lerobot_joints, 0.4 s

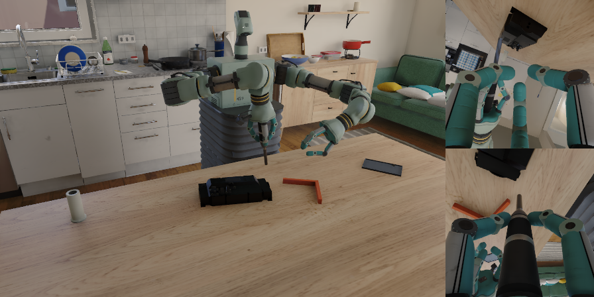R joints 98 37 -82 94 -109 116 43, 495 -149 198, -12 22 -97, -92 35 19, 23, tips 0 -21 146, 18 9 146, -16 8 145. L joints 81 29 -80 77 -68 72 58, 553 -9 159, -15 -84 -52, 65 32 -69, 19, tips 0 20 144, 14 -8 143, -14 -8 143. Torso joints 258. Base. Camera 1375 -708 625, -83 38 -41, 42 91 -1
{"right_j1.pos": 97.6, "right_j2.pos": 37.2, "right_j3.pos": -81.8, "right_j4.pos": 93.6, "right_j5.pos": -109.5, "right_j6.pos": 116.0, "right_j7.pos": 42.6, "right_grip.pos": 16, "right_thumb_x.pos": 0.0, "right_thumb_y.pos": -21.1, "right_thumb_z.pos": 145.8, "right_index_x.pos": 18.0, "right_index_y.pos": 9.3, "right_index_z.pos": 145.5, "right_middle_x.pos": -15.9, "right_middle_y.pos": 7.8, "right_middle_z.pos": 144.5, "left_j1.pos": 81.0, "left_j2.pos": 29.4, "left_j3.pos": -80.5, "left_j4.pos": 76.7, "left_j5.pos": -67.7, "left_j6.pos": 72.2, "left_j7.pos": 58.2, "left_grip.pos": 13, "left_thumb_x.pos": 0.0, "left_thumb_y.pos": 20.2, "left_thumb_z.pos": 144.1, "left_index_x.pos": 13.9, "left_index_y.pos": -7.7, "left_index_z.pos": 142.8, "left_middle_x.pos": -13.9, "left_middle_y.pos": -8.0, "left_middle_z.pos": 143.1, "t1.pos": 257.6, "forward.pos": 0.0, "left.pos": 0.0, "turn_left.pos": 0.0}

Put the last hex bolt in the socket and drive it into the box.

{"right_j1.pos": 84.6, "right_j2.pos": 35.6, "right_j3.pos": -66.3, "right_j4.pos": 107.9, "right_j5.pos": -108.2, "right_j6.pos": 100.4, "right_j7.pos": 60.3, "right_grip.pos": 6, "right_thumb_x.pos": 2.0, "right_thumb_y.pos": 1.5, "right_thumb_z.pos": 133.7, "right_index_x.pos": -10.0, "right_index_y.pos": -12.7, "right_index_z.pos": 123.5, "right_middle_x.pos": 3.0, "right_middle_y.pos": -4.1, "right_middle_z.pos": 132.5, "left_j1.pos": 90.2, "left_j2.pos": 33.8, "left_j3.pos": -92.3, "left_j4.pos": 71.4, "left_j5.pos": -73.1, "left_j6.pos": 87.0, "left_j7.pos": 73.8, "left_grip.pos": 11, "left_thumb_x.pos": 0.0, "left_thumb_y.pos": 19.7, "left_thumb_z.pos": 146.9, "left_index_x.pos": 17.1, "left_index_y.pos": -9.6, "left_index_z.pos": 147.1, "left_middle_x.pos": -16.7, "left_middle_y.pos": -9.8, "left_middle_z.pos": 146.5, "t1.pos": 258.8, "forward.pos": 0.0, "left.pos": -0.1, "turn_left.pos": 0.0}
